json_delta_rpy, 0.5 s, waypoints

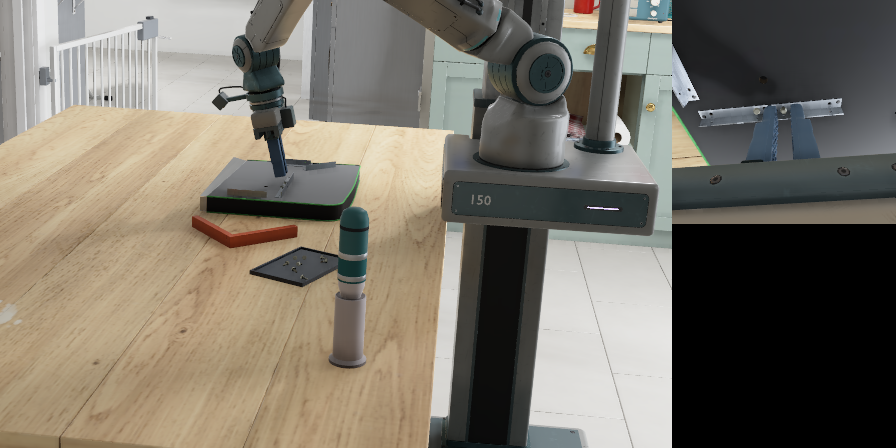R -53 -433 62, -2 23 -97, -100 1 2, 12. Base. Camera 1964 -151 581, -95 -8 -29, -10 99 4

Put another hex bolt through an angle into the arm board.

{"arm": {"position": {"x": 0.3, "y": -1.4, "z": 6.0}, "rotation": {"roll": 0.0, "pitch": -0.1, "yaw": 0.0}}}
